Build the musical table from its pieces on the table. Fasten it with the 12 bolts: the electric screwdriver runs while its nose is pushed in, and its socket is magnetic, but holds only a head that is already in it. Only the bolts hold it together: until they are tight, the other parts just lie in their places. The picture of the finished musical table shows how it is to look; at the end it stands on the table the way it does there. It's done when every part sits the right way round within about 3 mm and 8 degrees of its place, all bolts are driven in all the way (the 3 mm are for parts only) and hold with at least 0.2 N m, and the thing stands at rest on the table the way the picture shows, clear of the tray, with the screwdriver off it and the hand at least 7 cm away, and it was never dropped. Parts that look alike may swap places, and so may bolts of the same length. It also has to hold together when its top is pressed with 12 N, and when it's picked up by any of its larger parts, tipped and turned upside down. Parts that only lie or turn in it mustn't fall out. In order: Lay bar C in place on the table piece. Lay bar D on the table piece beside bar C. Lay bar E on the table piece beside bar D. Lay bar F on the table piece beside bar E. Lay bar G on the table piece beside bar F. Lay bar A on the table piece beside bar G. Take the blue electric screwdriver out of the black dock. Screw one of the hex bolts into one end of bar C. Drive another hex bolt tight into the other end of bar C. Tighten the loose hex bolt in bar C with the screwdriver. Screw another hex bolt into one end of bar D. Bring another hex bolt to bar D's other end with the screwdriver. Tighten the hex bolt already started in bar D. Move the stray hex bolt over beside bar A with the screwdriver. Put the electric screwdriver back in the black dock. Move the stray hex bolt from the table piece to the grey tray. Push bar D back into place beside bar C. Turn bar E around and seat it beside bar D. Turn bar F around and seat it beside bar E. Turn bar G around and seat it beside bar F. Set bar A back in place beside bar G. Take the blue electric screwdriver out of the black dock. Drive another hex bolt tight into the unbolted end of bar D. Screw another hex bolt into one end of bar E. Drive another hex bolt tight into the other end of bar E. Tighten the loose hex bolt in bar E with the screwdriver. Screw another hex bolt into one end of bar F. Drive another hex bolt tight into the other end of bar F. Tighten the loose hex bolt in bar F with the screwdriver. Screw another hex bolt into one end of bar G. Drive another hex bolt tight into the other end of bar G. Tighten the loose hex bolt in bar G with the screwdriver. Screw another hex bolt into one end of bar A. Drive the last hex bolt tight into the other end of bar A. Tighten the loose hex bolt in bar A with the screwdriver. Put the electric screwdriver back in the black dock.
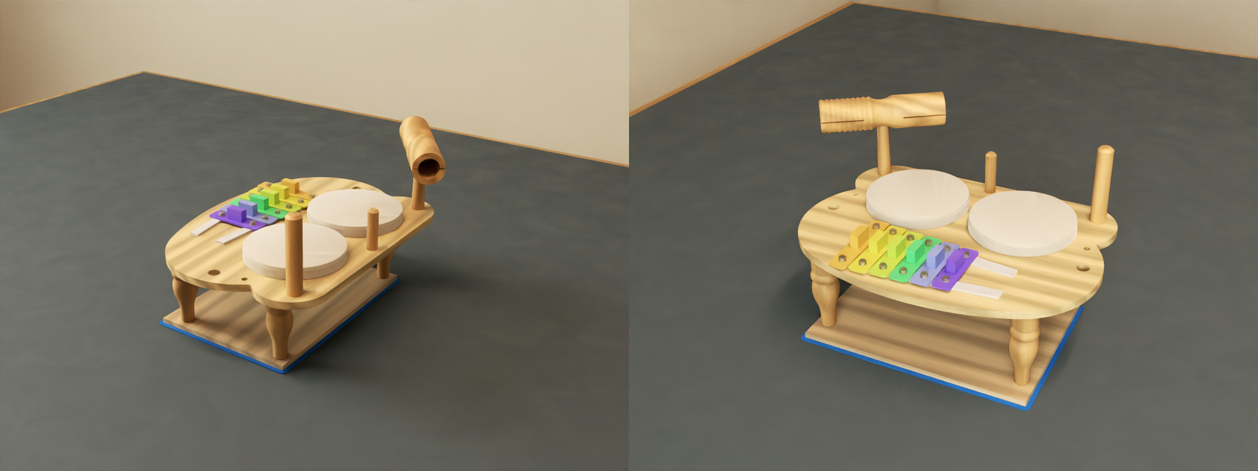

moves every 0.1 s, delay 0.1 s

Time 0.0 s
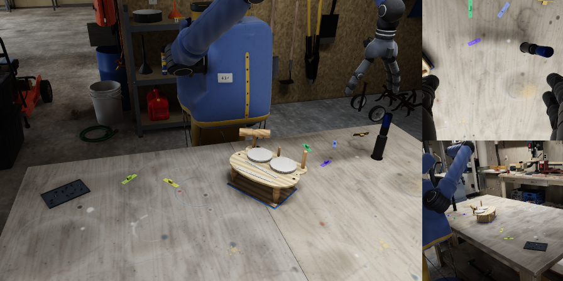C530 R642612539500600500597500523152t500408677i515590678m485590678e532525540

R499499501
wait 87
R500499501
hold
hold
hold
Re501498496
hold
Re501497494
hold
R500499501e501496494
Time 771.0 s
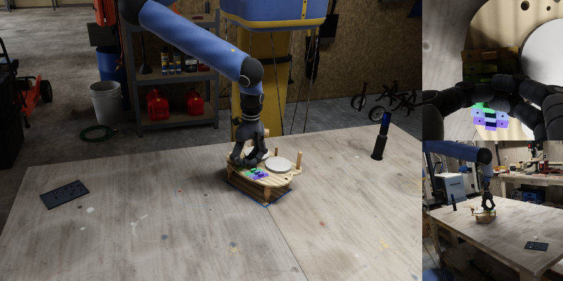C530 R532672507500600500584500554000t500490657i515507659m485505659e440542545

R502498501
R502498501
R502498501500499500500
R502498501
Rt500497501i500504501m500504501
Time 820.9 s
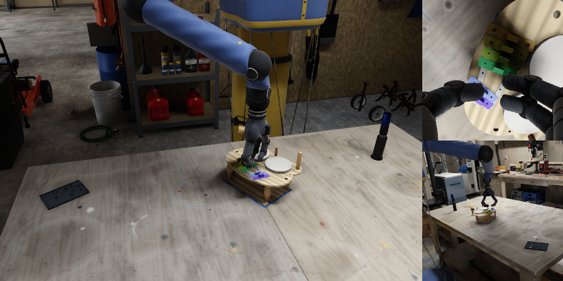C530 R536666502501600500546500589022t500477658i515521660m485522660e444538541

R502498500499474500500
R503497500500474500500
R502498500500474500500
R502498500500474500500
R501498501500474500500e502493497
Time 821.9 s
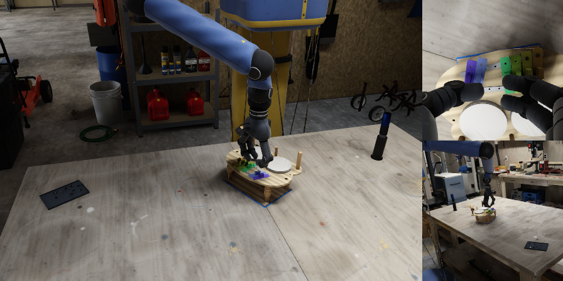C530 R537666501500600500449500586022t500477658i515521660m485522660e446534538

R502497500500474500500
R502497500500474500500e503493496
R502498500500474500500
R502498500500474500500
R502498500500474500500
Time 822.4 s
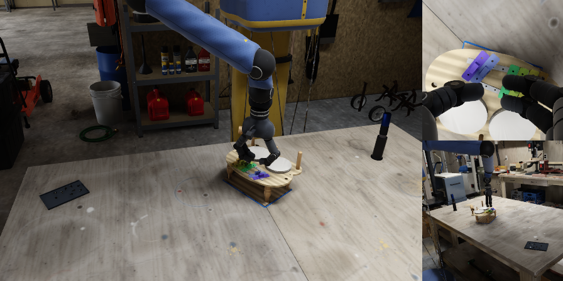C530 R538665500501600500411500546022t500477658i515521660m485522660e448530536

R502498500500474500500
R502498500500474500500
R502498500500475500500
R502498500500479500500
R502498500500483500500e503494497
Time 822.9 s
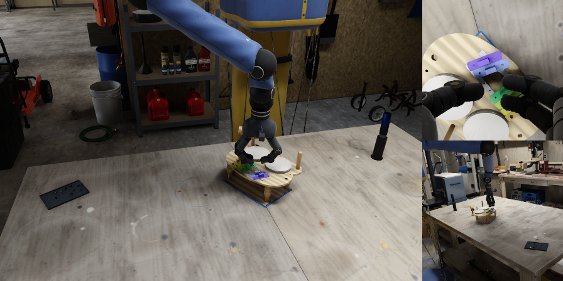C530 R539665499500600501400500501022t500477658i515521660m485522660e450528534

R501498501500487500500
R501498501499492500500
R501498501499497500500
R501498501500499500500
hold
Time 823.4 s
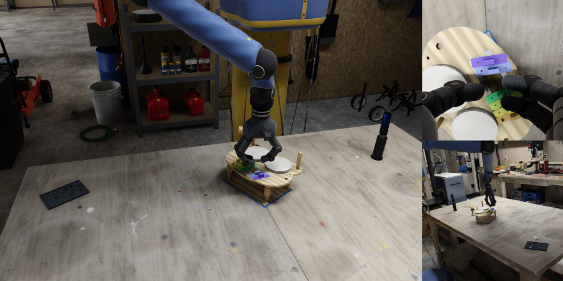C530 R539665499500600500401500487022t500477658i515521660m485522660e450526534

hold
hold
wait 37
R501503499500502500500
R501511496500506500500
R501515496500507500500
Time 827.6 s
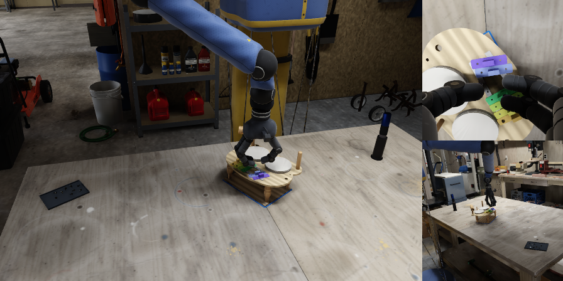C530 R539666498501600500401501489022t500477658i515521660m485522660e451526533

R500514498
R500511500499501500500
R500507501499501500500
R501504501
hold
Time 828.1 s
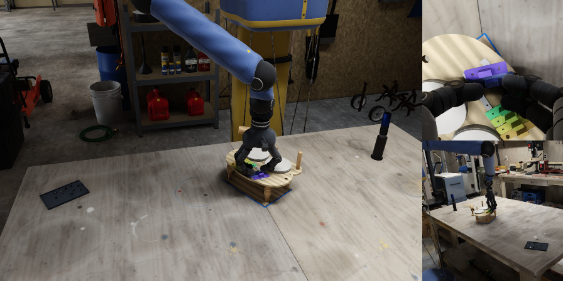C530 R539673497501600500400501495022t500477658i515521660m485522660e453531533

hold
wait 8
R500499502
R500500502t500503501i500496500m500496500
R500500502t500505501i500495500m500495500
Rt500505500i500495500m500495500
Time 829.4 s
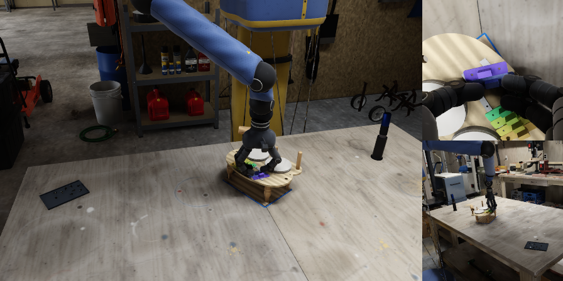C530 R539674497501600500400501495019t500479659i515520660m485520660e453531533

Rt500504500i500495500m500495500
Rt500503500i500495500m500495500
Rt500500499i500498500m500495500
Rt500498499i500500499m500495500
Rm500495500
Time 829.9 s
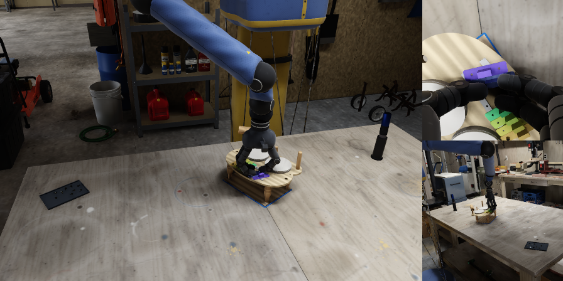C530 R539674497501600500400501495009t500482659i515515661m485513660e453532533

Rm500495500
Rt500502499i500498499m500500499
Rt500504499i500496499m500500499
hold
hold
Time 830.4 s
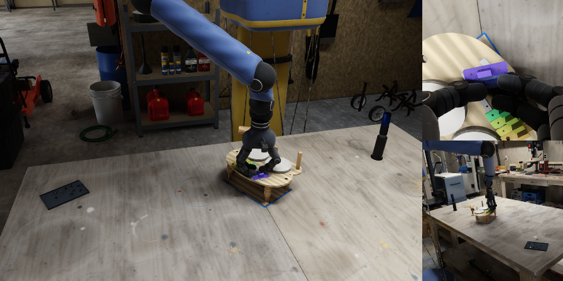C530 R539674497501600500400501495008t500482658i515515660m485509660e453532533

Rt500503499
Rm500499500
Rt500503499
Ri500496499
hold
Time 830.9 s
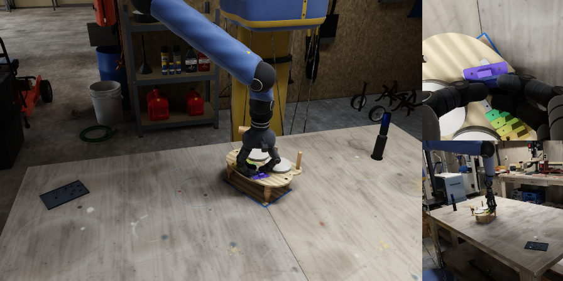C530 R539674497501600500400501495006t500483658i515515660m485509660e453531533

Rt500503499
hold
Rm500499500
hold
hold
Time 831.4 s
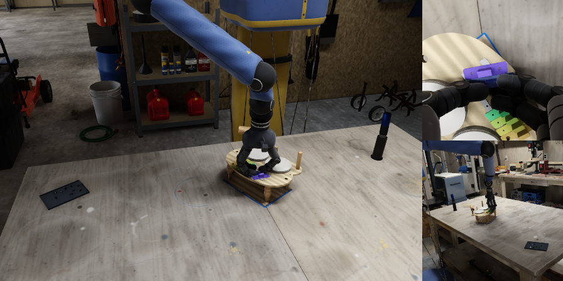C530 R539674497501600500400501495005t500483658i515514661m485508659e453531533

Ri500496498
hold
hold
Rt500503499
hold
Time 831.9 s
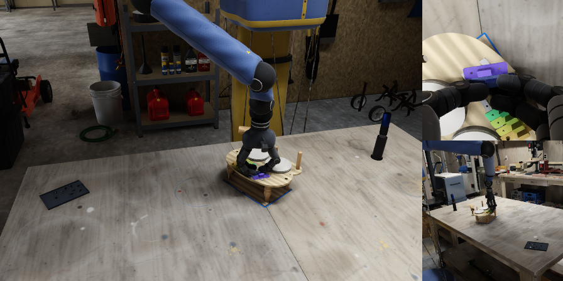C530 R539674497501600500400501495005t500484658i515514660m485508659e453531533

hold
hold
R501498501
R501497501
R500495501
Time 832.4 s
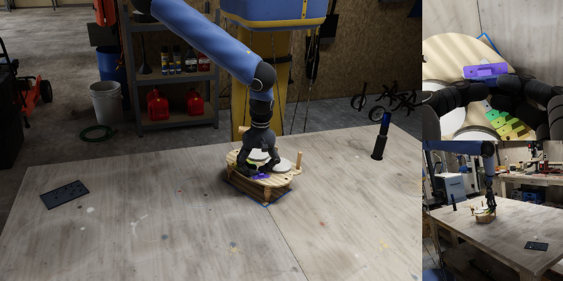C530 R539674497501600500400501495005t500484659i515514660m485508659e453531533

R500492501
R501488501
R501489502
R501493502
hold
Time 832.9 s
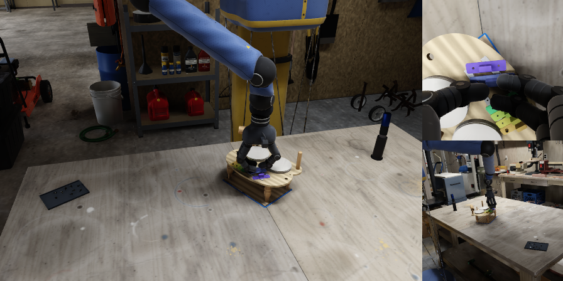C530 R539670498501600500400501495005t500484659i515514661m485508659e451530534

hold
hold
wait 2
R500495501500501500500
R500489502500503500500
R500488502500509501500
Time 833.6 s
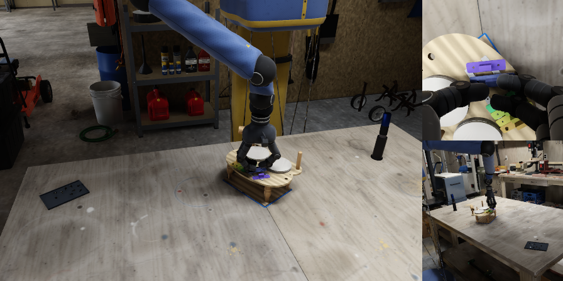C530 R539669497501600500400501496005t500484659i515514661m485508659e451529534

R500493502500517501500
R501497501500522500500
R501498501500525500500e498504502
R500498501500527500500
R501498502500527500500
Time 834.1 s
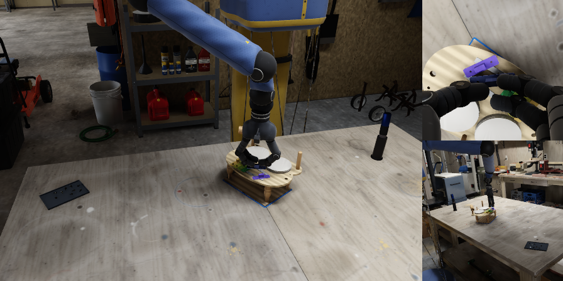C530 R538666498500600500406500533005t500484659i515514661m485508659e450530535

R501498502500526500500
R501498502500526501500
R500498501500526501500
R500498501500526500500
R501499501500526500500e498504502
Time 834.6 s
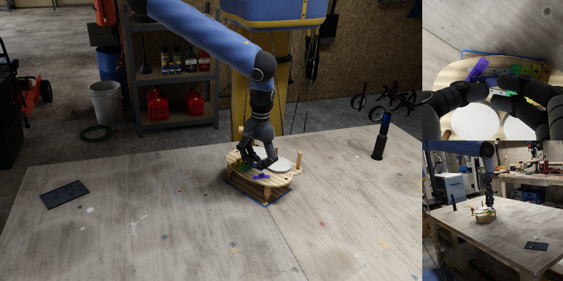C530 R538666498500600500434500575005t500484659i515514661m485508659e449533536

R501499502500527500500
R501498502500527500500
R500498502500526500500
R500499502500526500500
R500499502500527501500
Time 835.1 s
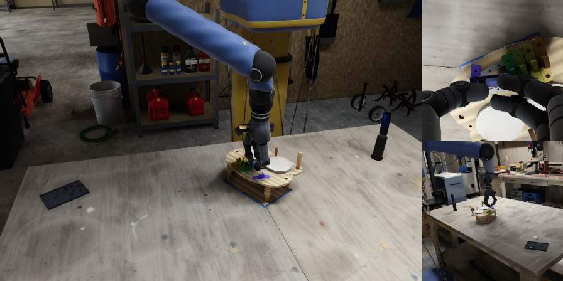C530 R538666498501600501479500598005t500484659i515514661m485508659e448536538

R501498501500527501500
R501498501500526500500e499503502
R500499502500526500500
R500498502500527500500
R500498502500527500500
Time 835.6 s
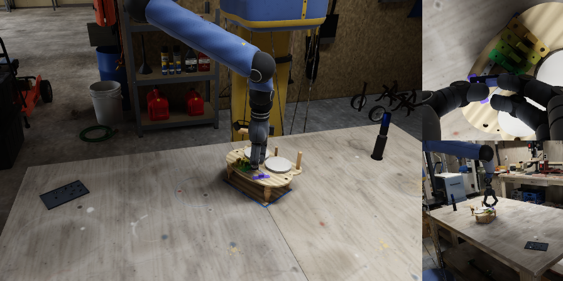C530 R538666499501600501530499595005t500484659i515514661m485508659e447538539

R500498501500526500500
R501499501500526501500
R500499502500527501500
R500498502499527500500e498503502
R500498502499527500500
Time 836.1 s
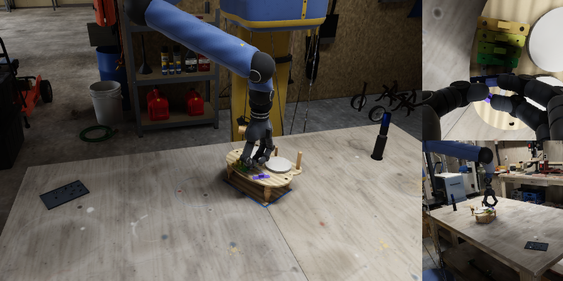C530 R537666499500600501573499568005t500484659i515514661m485508659e446542541

R500499502500525500500
R500499502500522500500
R500501503500516500500
R499503505500508500500
R498504506500503500500
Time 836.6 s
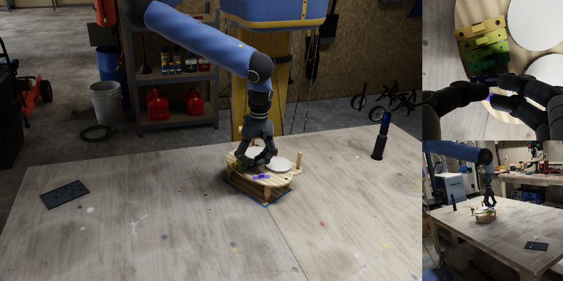C530 R537667500500600500594500535005t500484659i515514661m485508659e445543542

hold
hold
Rt500503498
hold
hold
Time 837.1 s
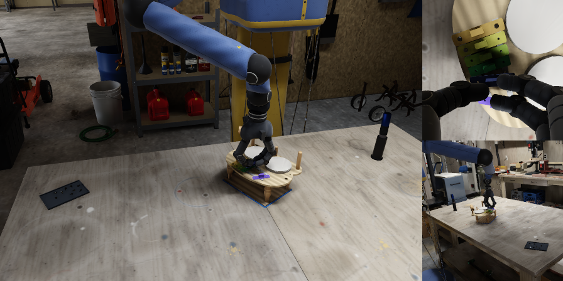C530 R536668501501600500594499534005t500484659i515515661m485508659e444544543

hold
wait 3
Ri500495498
hold
hold
hold
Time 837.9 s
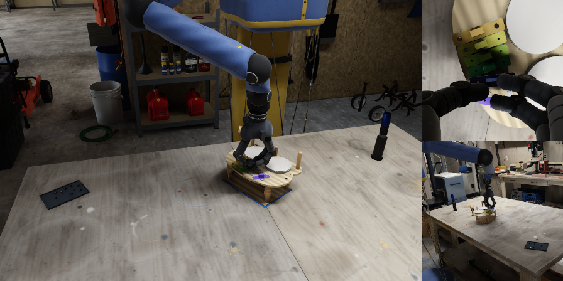C530 R536668501501600500594499534005t500484659i515515661m485508659e444544543

R501499501500499500500
R502501501500495500500
R502504500500491500500
R502504500500490500500
R502503500500491500500
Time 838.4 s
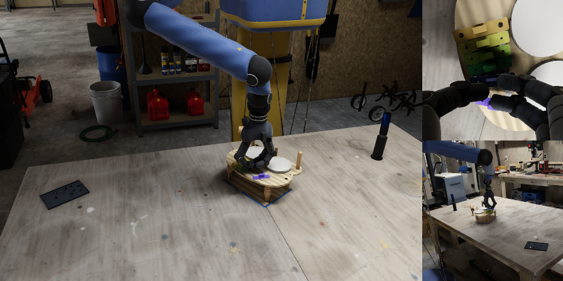C530 R537670500501600500590499544005t500484659i515515661m485508659e445545542

R503503501499492500500
R502503501499494500500
R501504501500497500500
R501504501
hold
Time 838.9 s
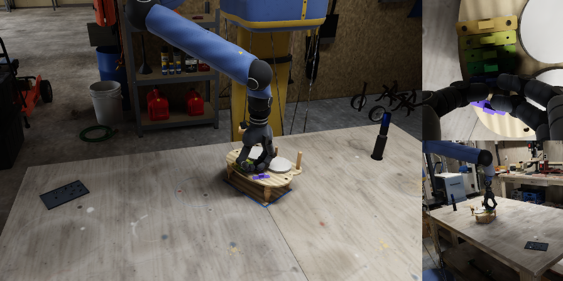C530 R537672500501600500585499552005t500484659i515515661m485508659e446546542

R500499501
R500499501
hold
R501500501
hold
hold
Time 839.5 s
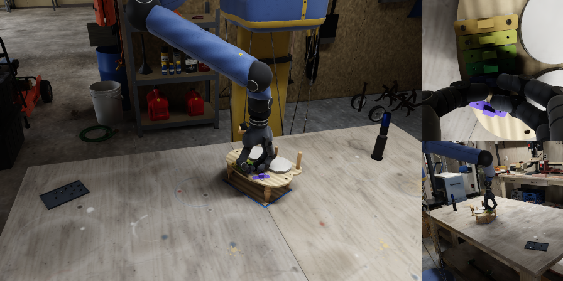C530 R538673500501600500586499552005t500484659i515515661m485508659e447546542

hold
Rt500503499
hold
hold
hold
hold
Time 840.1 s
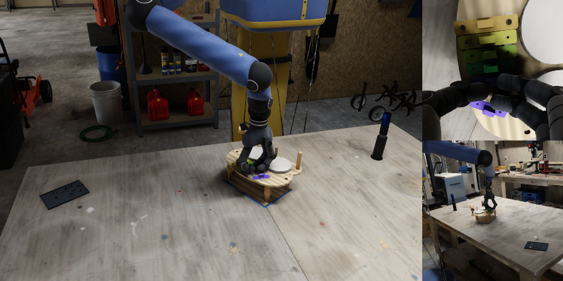C530 R538673500501600500586499552005t500484659i515514661m485508659e447546542

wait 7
R501499502500499500500
hold
R501499502500498500500
hold
R500498501500499501500
R500499502500499501500
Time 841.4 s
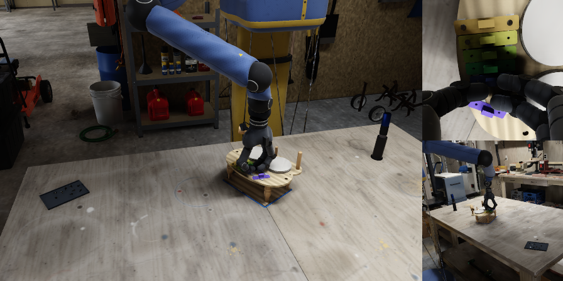C530 R538673500501600500584499554005t500484659i515515661m485508659e447546542

Rt500501499i500498499m500502500
Rt500499500i500501500m500504500
Rt500497500i500503500m500507500
Rt500495500i500505500m500508500
Rt500494500i500506500m500509501
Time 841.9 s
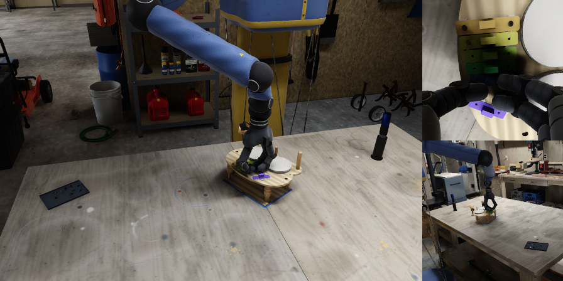C530 R537674500500600501584500555009t500483659i515516660m485511659e447546542

Rt500497500i500504500
hold
Rm500502500
hold
hold
R500496501
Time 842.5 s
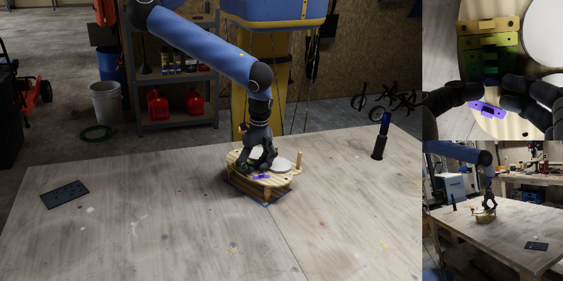C530 R538674500500600501584500555020t500478659i515521661m485520660e447546542

R500494501
R501491501e498494499
R501489501
R503485498
R505483495
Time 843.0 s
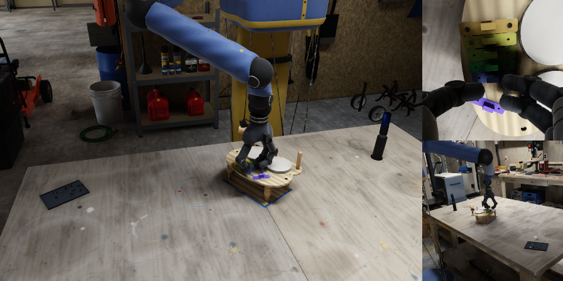C530 R537670500500600500584500555020t500478659i515521661m485520660e446544541

R504488496
hold
hold
hold
R501498501
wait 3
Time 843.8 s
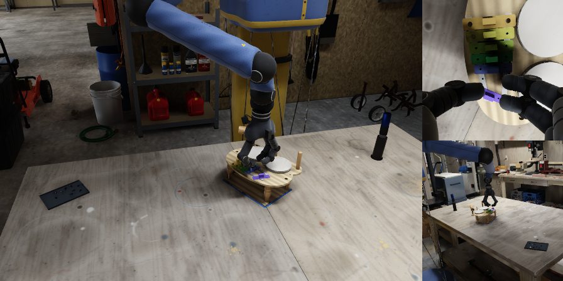C530 R539666498500600501584500555020t500478659i515521661m485520660e447542540

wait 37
Rt500499500m500501500
R502498498500504500500
R503498494500509500500i500501500m500501500
R503498492499515500500m500501500
R504497491499519500500
R504497490500523500500
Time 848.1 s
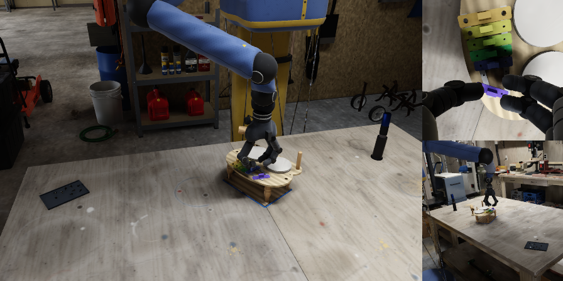C530 R539666496500600500590500543022t500477659i515522661m485521660e448543540

R504497490500525500500
R504496491500523500500e506502497
R503496492499520500500
R503497492499516500500
R503498494500511500500e506496495
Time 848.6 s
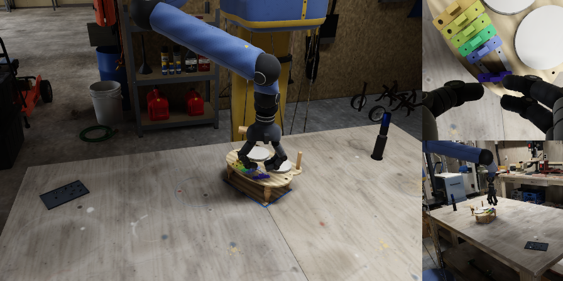C530 R541665490501600500600499501022t500477659i515522661m485522660e451545539

R503497496500506500500
hold
R501499502
hold
hold
hold
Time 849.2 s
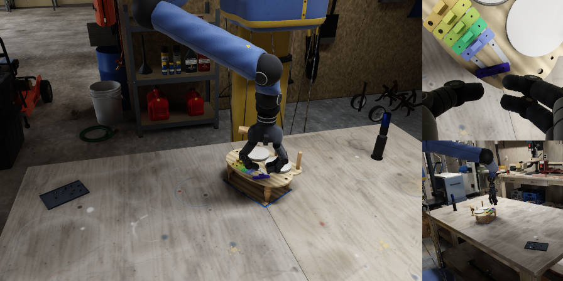C530 R542665488501600500600499491022t500477659i515522661m485522660e452543537

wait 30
R500500502500501501500
R500508504500503501500
R500515505500504500500
R500516504
R501513502499501500500
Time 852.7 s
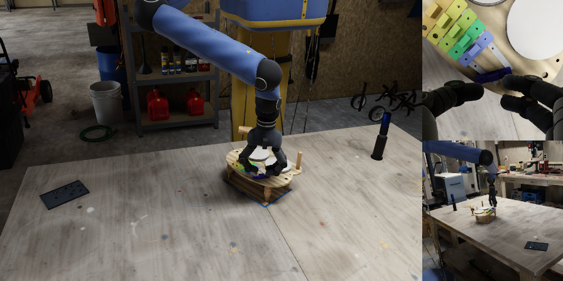C530 R541670489500600500599500487022t500477659i515522661m485522660e453546538

R501509501
R501506501
R500502501
hold
hold
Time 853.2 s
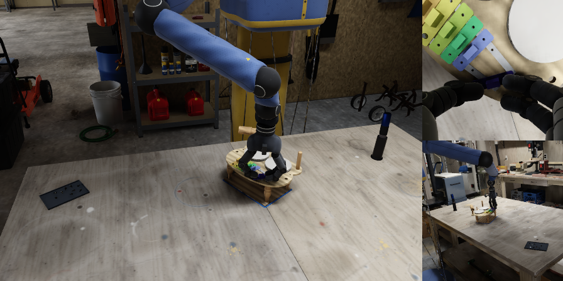C530 R541674489500600500599500486022t500477659i515522661m485522660e454548538

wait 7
R502499502
R503499502
Rt500505500i500494500m500495500
hold
Rt500505500m500495500
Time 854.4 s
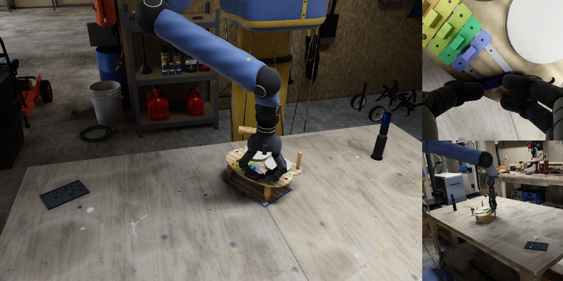C530 R542674489500600500599500486021t500478659i515521661m485521660e454549538

Rt500504500i500494500m500495500
Ri500494500m500495500
Rt500498499i500499499m500495499
R501499502t500498499m500495500
Rm500495500
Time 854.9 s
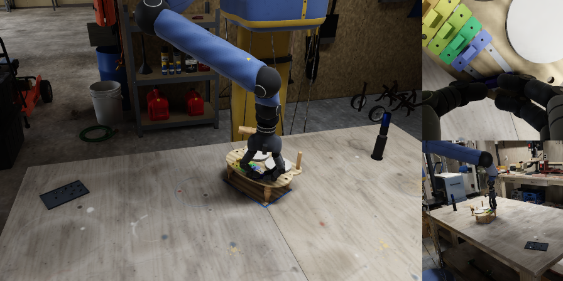C530 R542674489500600500599500486010t500482659i515515661m485513660e454549538

Rm500495500
Rt500502500i500499500m500500499
Rt500504499i500497499m500500499
Rm500500499
hold
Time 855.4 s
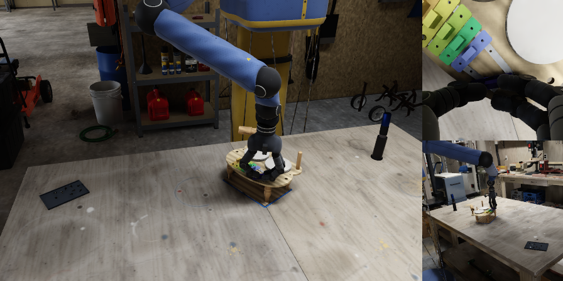C530 R542674489500600500599500486008t500482659i515515660m485509659e454549538

Rt500503499i500496499
hold
Rm500499500
Rt500503499
hold
